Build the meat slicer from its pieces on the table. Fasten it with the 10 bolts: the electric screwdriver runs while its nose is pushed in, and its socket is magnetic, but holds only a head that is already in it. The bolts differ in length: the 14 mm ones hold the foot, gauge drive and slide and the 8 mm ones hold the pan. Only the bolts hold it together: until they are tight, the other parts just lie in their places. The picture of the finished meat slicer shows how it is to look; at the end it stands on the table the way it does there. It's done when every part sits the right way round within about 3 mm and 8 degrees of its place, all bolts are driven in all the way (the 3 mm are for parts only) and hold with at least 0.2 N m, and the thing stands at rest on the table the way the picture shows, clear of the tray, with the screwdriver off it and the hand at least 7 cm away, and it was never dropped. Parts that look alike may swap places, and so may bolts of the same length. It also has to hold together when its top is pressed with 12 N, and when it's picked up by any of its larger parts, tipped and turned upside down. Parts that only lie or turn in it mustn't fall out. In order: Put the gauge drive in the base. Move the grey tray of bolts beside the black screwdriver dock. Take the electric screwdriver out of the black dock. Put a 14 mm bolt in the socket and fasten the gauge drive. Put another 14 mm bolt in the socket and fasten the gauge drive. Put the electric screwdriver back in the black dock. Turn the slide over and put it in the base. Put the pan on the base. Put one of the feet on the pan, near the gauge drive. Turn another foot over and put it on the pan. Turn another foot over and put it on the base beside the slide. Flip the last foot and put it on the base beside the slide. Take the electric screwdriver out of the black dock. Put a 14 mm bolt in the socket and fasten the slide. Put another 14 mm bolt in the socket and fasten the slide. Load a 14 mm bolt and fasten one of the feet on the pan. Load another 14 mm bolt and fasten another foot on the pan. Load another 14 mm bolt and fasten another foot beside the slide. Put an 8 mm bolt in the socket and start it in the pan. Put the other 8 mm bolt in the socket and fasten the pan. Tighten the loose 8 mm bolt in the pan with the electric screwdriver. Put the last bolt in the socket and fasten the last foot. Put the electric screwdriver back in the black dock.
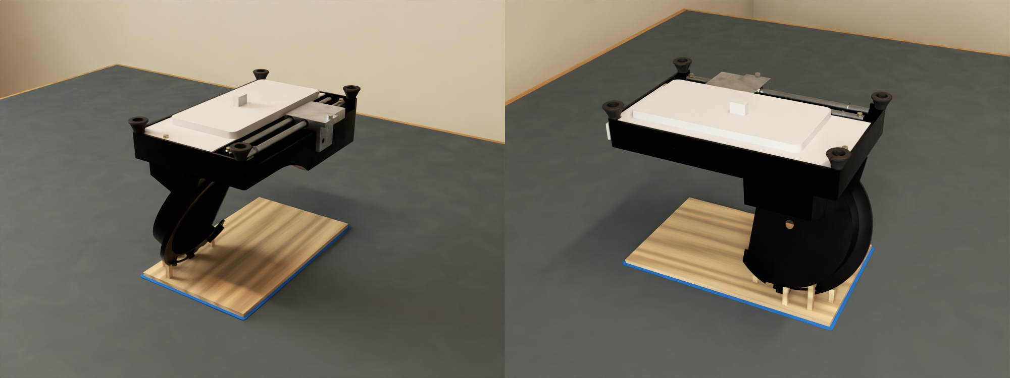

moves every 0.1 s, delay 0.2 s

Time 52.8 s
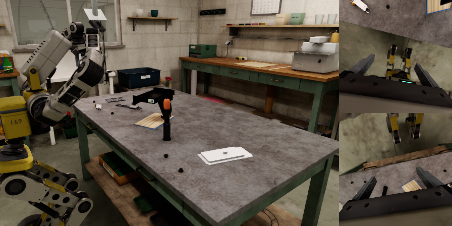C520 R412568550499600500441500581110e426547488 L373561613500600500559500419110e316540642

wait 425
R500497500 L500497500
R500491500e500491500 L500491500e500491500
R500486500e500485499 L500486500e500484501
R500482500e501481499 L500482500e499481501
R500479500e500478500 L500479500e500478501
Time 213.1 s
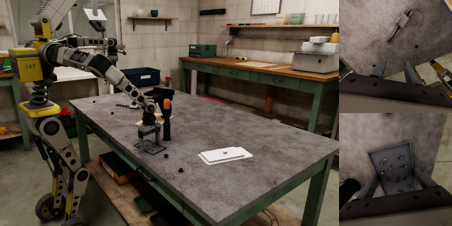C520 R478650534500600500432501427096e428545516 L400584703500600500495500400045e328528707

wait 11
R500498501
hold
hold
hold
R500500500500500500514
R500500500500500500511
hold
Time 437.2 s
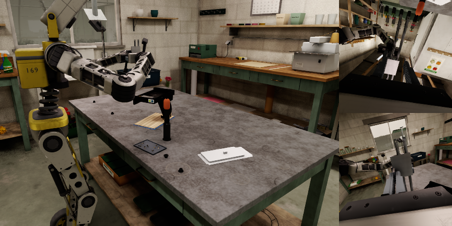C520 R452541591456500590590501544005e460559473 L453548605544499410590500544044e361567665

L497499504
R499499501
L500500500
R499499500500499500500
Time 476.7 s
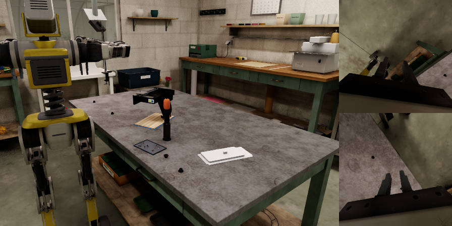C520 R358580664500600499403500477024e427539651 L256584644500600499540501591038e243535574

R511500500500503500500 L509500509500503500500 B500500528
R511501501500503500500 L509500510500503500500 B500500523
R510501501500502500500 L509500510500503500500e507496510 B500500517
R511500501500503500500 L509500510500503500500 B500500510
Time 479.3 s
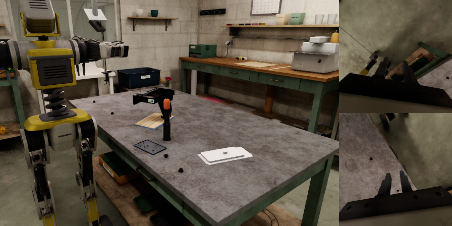C520 R357580657501600499404500473024e426538652 L257584632501600498536501593038e251534563

L500499499 B439500502
B440500503
L499500499 B443500503
L499501500 B449500502
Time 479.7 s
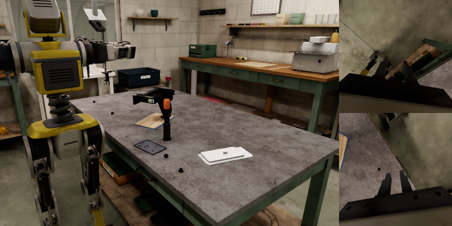C520 R371580635500600499404500473024e440538632 L271584610500600499536501593038e265534542

R500500501 L500501501 B457500501
R501500501 B469500501
L500501502 B482500501
R500501502 B494500499
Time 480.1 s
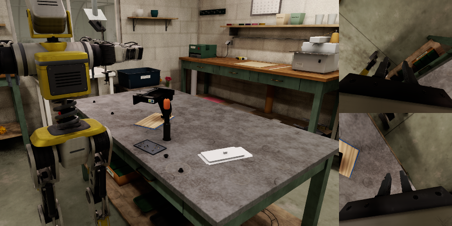C520 R384580618500600499404500472024e453538614 L283584592500600499535501594038e278534522

R502501502 L502501505 B500500491
R509501502500502500500 L507501510500502500500 B501500479
R517500501500504500500 L514500515500504500500 B500500466
R522500499500505500500 L519499517500505500500 B500500454
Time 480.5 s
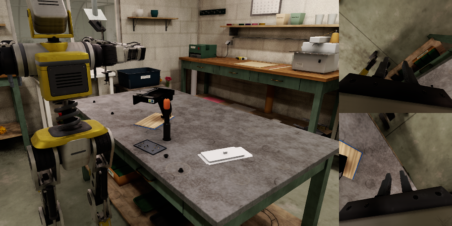C520 R388580616501600499403500474024e457538609 L287584593501600499537501593038e282534520

R522500498500505500500 L520499517500505500500 B500500444
R520500498500505500500 L519500515500505501500 B499500436
R517500497499504500500 L517500512500505501500 B499499430
R514500496499503500500 L514500508 B500499427
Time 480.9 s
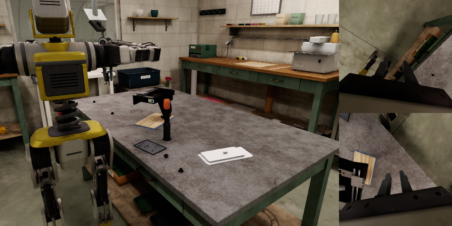C520 R415580614500600500400500497024e479538595 L311584614500600498557501582038e293534542

R509500497500502500500 L510500506501502500500 B500500426
B500501428
R499500499 L499499499 B500500432
R496500502 L494500498500499500500 B500500438
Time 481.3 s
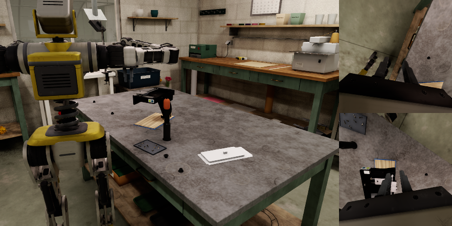C520 R446580604500600499403500523024e503537568 L346584632499600499577501564038e313534565

R493500505500498500500 L490500498500498500500 B500500446
R489500507500497500500 L485500497500497500500 B500500457
R486500509500496500500 L480500496500496499500 B500500469
R484500511500495499500 L477501496500495499500e476498496 B500500481
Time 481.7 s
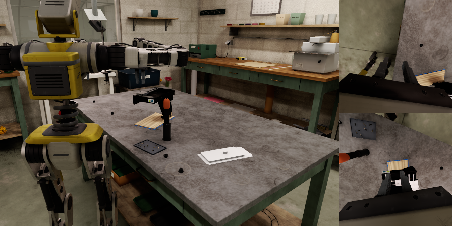C520 R462580594499600499408500539024e514538547 L368584637499600499586501551038e325534579

R482499513500495499500 L474501496500495500500
R482500512500495500500 L475500495500495500500
R486501509500496500500 L480500496499496500500
R492500505 L489499498
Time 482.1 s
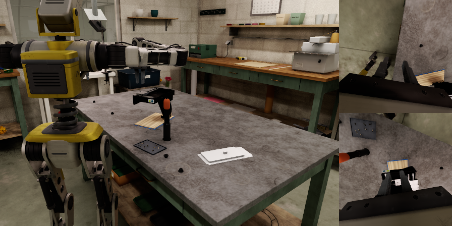C520 R460580596500600499407500536024e513537547 L364584637499600499585501553038e321534582

L497500499500499500500
R499500501 L499500499
hold
hold
